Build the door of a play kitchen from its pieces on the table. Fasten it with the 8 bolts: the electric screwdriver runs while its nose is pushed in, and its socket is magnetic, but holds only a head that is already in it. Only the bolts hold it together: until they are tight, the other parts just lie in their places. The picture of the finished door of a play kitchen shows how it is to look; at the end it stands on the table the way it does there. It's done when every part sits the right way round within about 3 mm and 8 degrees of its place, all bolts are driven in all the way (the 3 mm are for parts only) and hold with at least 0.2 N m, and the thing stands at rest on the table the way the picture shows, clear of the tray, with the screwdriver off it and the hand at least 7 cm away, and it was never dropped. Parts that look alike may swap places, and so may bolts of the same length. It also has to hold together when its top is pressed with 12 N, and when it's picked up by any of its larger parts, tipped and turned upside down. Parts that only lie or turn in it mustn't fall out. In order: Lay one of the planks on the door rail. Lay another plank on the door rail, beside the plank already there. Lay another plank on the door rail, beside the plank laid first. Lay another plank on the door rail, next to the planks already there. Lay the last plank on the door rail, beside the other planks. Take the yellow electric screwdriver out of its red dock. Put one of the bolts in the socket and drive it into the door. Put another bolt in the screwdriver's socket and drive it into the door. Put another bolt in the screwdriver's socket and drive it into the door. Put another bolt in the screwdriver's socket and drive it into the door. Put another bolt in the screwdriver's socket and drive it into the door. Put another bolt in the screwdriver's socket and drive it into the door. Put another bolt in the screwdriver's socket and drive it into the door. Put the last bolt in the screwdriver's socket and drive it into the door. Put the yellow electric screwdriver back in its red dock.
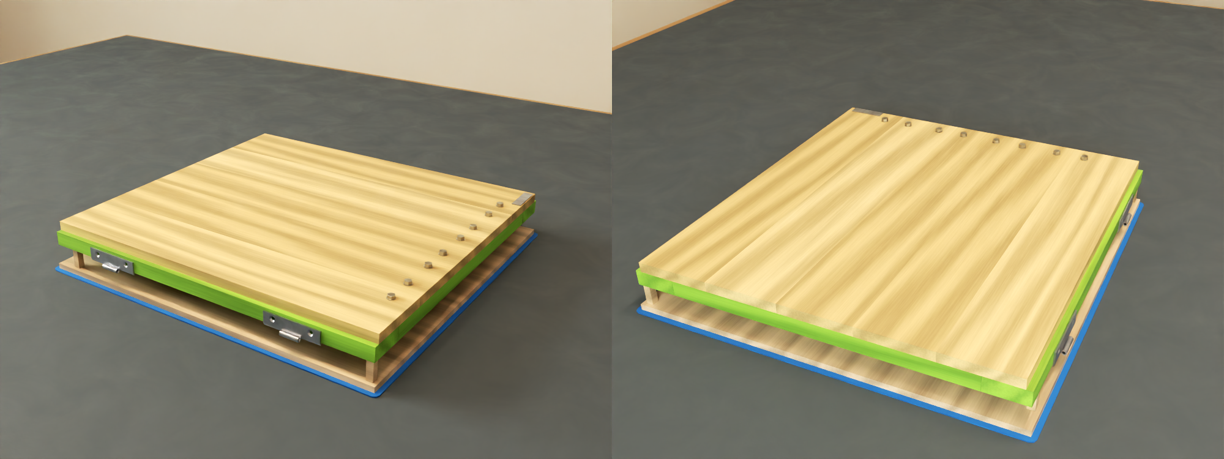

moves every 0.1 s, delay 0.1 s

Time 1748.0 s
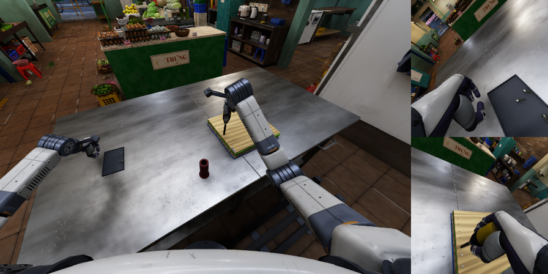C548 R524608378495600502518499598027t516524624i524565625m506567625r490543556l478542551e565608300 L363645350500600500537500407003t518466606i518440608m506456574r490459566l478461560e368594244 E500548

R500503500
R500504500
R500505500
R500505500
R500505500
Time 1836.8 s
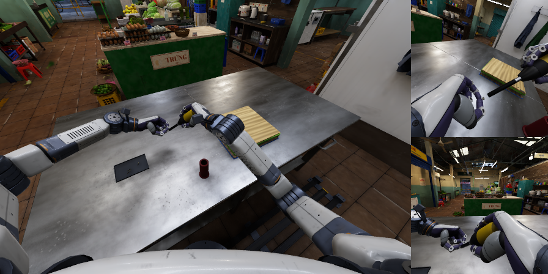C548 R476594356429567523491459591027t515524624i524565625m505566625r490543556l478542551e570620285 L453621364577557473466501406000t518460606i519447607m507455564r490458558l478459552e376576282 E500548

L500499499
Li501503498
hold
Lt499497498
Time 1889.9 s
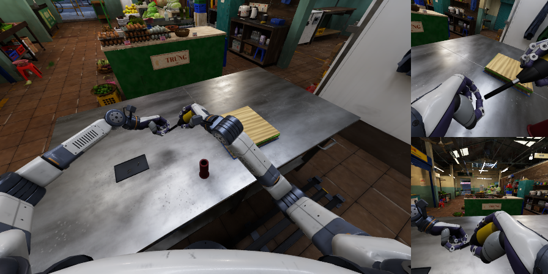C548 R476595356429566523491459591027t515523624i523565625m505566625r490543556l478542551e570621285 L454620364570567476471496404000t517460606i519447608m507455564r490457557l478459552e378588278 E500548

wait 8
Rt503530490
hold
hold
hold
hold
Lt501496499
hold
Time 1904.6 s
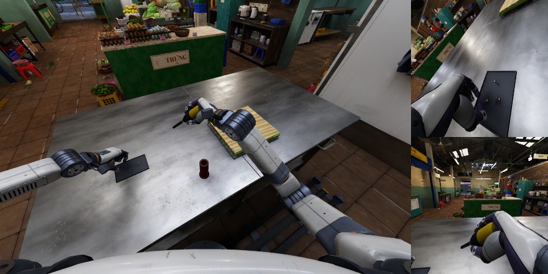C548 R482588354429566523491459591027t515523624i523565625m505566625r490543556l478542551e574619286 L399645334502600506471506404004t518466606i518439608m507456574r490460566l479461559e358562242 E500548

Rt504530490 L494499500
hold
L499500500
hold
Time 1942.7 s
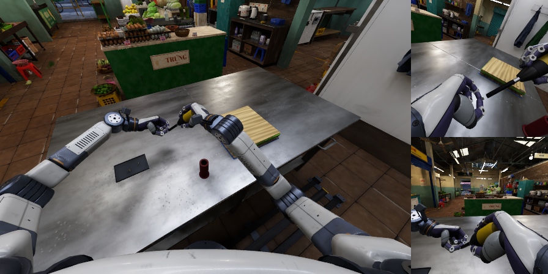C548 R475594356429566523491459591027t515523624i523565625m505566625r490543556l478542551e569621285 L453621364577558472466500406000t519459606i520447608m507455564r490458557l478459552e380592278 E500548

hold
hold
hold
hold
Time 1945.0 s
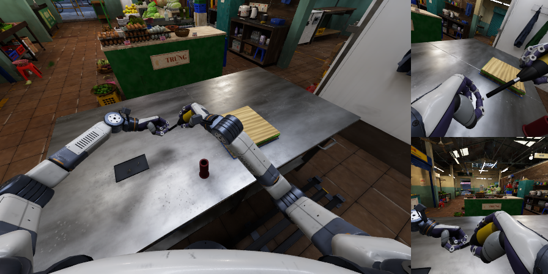C548 R475594356429566523491459591027t515523624i523565625m505566625r490543556l478542551e569621285 L453621364577558472466500406000t518459605i519446608m507455564r490458557l478459552e380592278 E500548

hold
hold
hold
hold
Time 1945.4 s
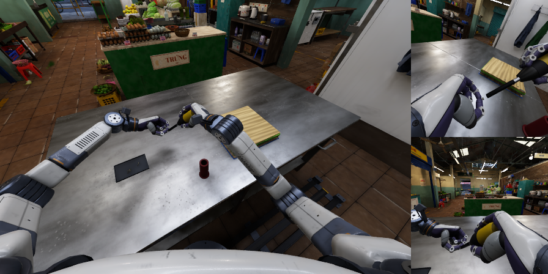C548 R475594356429566523491459591027t515523624i523565625m505566625r490543556l478542551e569621285 L453621364577558472466500406000t518459606i519446608m507455564r490458557l478459552e380592278 E500548

hold
hold
hold
hold
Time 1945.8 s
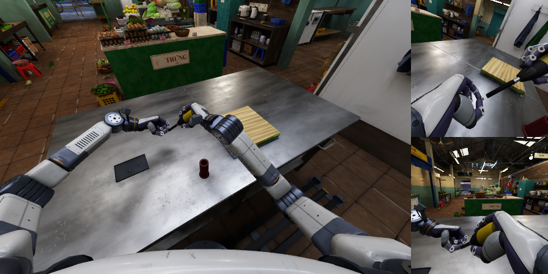C548 R475594356429566523491459591027t515523624i523565625m505566625r490543556l478542551e569621285 L453621364577558472466500406000t518459606i519446608m507455564r490458557l478459552e380592278 E500548

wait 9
Li501504497
hold
hold
hold
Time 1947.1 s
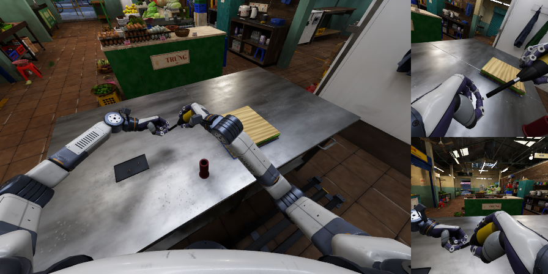C548 R475594356429566523491459591027t515523624i523565625m505566625r490543556l478542551e569621285 L453621364577558472466500406000t518459606i519447608m507455564r490458557l478459552e380592278 E500548

hold
Li500504498
hold
hold
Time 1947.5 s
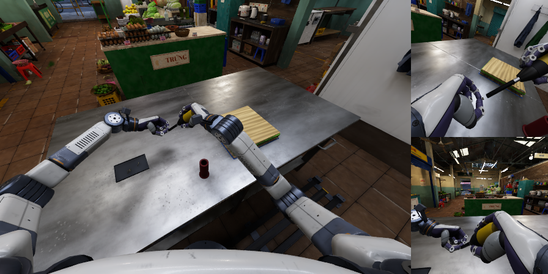C548 R475594356429566523491459591027t515523624i523565625m505566625r490543556l478542551e569621285 L453621364577558472466500406000t518459606i519447608m507455564r490458557l478459552e380592278 E500548

hold
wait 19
L500499500500499502500
L501496499499496508500
L502494498498495512500
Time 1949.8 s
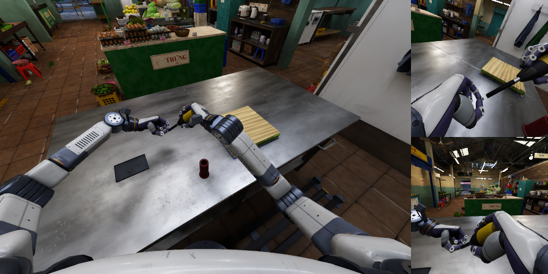C548 R475594356429566523491459591027t515523624i523565625m505566625r490543556l478542551e569621285 L453621364575560473467499406000t518459606i519447608m507455564r490458557l478459552e379590278 E500548

L502495498499496508500
L502497499
hold
L501498499
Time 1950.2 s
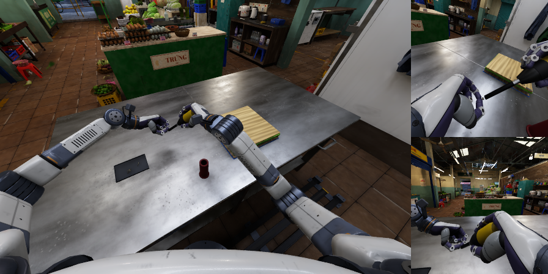C548 R475594356429566523491459591027t515523624i523565625m505566625r490543556l478542551e569621285 L454619364571566476472495404000t518459606i519447608m507455564r490458557l478459552e377587278 E500548

L502498499
L502497498
L501498497
L501498496
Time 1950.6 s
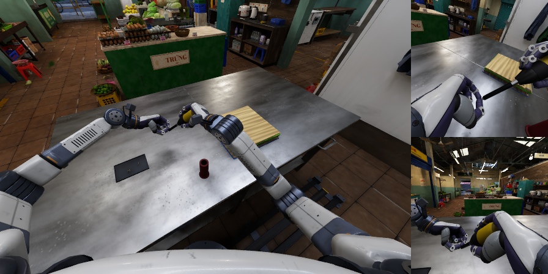C548 R475594356429566523491459591027t515523624i523565625m505566625r490543556l478542551e569621285 L455619363571566476472495404000t518459606i519447608m507455564r490458557l478459552e377587278 E500548

L502498499
L504498502
Rt504530490 L505498504
hold
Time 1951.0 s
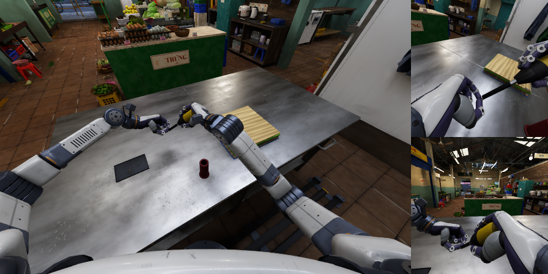C548 R476594356429566523491459591027t515523624i523565625m505566625r490543556l478542551e569621285 L455618363571566475472495404000t517459606i519447608m507455564r490458557l478459552e377587278 E500548

R499501499500500500500 L502499500
L500500497
L500499495
L501499495
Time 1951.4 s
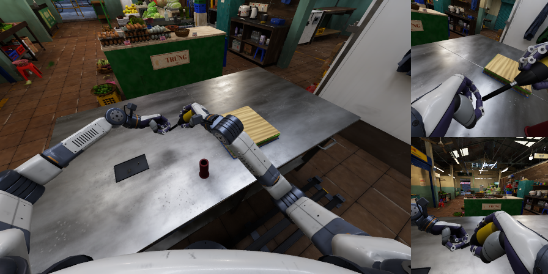C548 R476594356429566523491459591027t515523624i523565625m505566625r490543556l478542551e569621285 L455618363571566476472495404000t517459606i519447608m507455564r490458557l478459552e377587278 E500548

L502499499
Rt503530490 L503499502
L504500503
L504500502
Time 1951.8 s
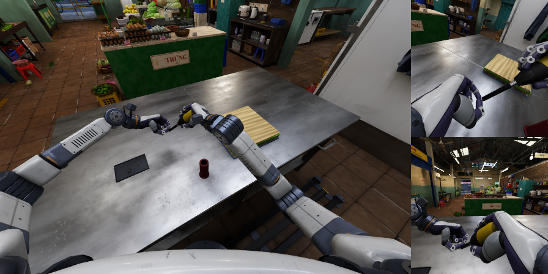C548 R476594356429567523491459591027t516523624i523565625m505566625r490543556l478542551e569621285 L456618363571566476472495404000t517459606i519446608m507455564r490458557l478459552e378587278 E500548

L502499500
L501499497
L500499495
L500498494
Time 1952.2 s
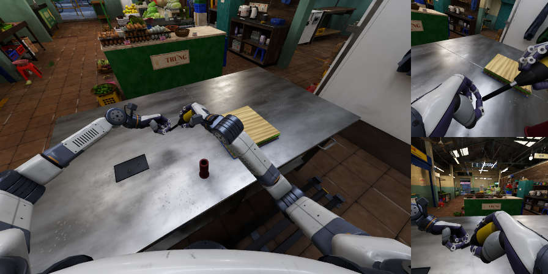C548 R476594356429567523491459591027t515523624i523564625m505566625r490543556l478542551e569621285 L456619363571566476472495404000t517459606i519446608m507455564r490458557l478459552e377587278 E500548

hold
L501499498i501504497
hold
Rt502530490
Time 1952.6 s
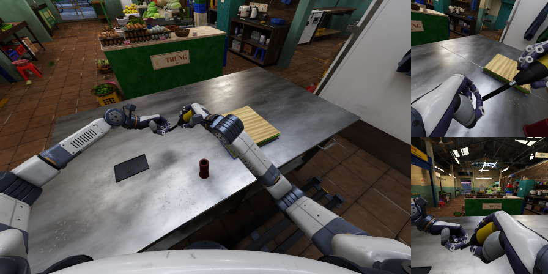C548 R476594356429567522490459591027t516523624i523564625m505565625r490543556l478542551e569621285 L455618362571566476472495404000t517459606i519446608m507455564r490458557l478459552e377587277 E500548

hold
Lt501498499
hold
hold
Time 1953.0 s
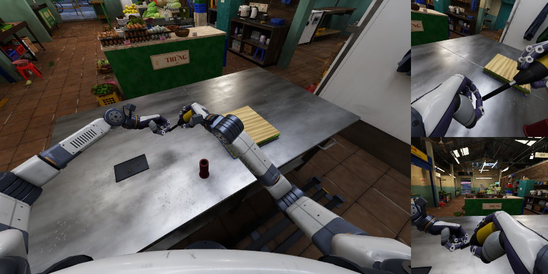C548 R476594356429566522490459591027t515523624i523564625m505565625r490543556l478542551e569621285 L455618362571566476472495404000t517458606i519446608m507455564r490458557l478459552e377587277 E500548

Le525546493
hold
hold
L500501499500500501500
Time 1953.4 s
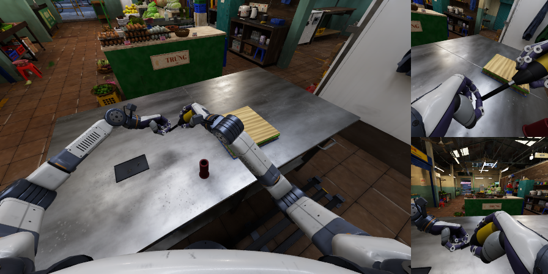C548 R476595356429567522490459591027t515523624i523564625m505566625r490543556l478542551e569621285 L455619362571566476472495404000t517459606i519446608m507455564r490458557l478459552e383599275 E500548

L501500499
hold
Ri499489497
hold
hold
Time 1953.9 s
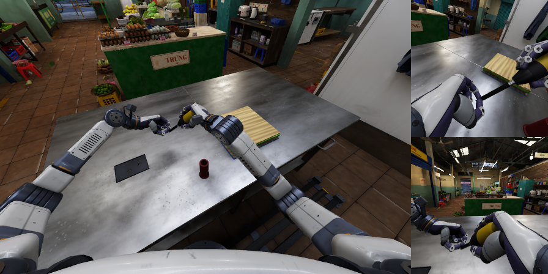C548 R476595356429567522491459591027t515523624i524564625m505566625r490543556l478542551e569621285 L455619362570567475471495404000t518459606i519446608m507455564r490458557l478459552e383598276 E500548

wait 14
Ri498489496
hold
Rt503530490
hold
L502500500t501494497i501507496
L502500502t502491495i502510494
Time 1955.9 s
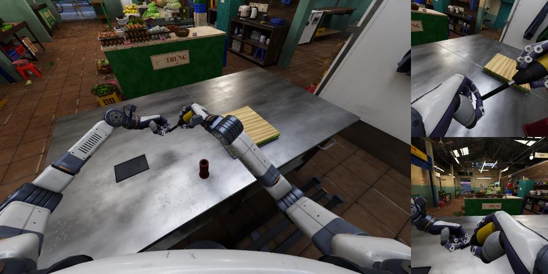C548 R476595356429567522491459591027t515523624i524564625m505566625r490543556l478542551e569621285 L456619362570567475471495404000t518459606i519446608m507455564r490458557l478459552e383598276 E500548

L503499502t502490494i503511493m500500499
L504497500r500499499l500500499
L505496499500500501500i502511493
L504496498500499502500
